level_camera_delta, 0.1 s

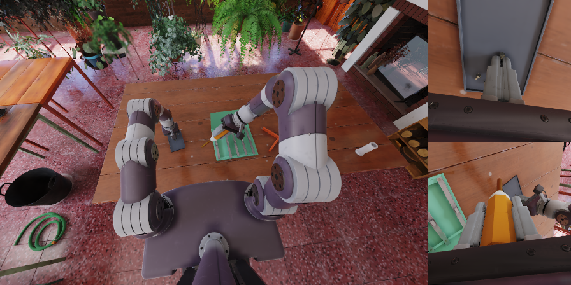R 21 578 374, -64 77 -7, -76 -64 -9, 35. L -266 815 506, 0 100 0, -96 0 -27, 2. Base. Camera 1590, 0 87 50, 100 0 0

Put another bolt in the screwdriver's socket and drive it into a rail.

R500499500500500500490 L500498500500500500498 B500500500
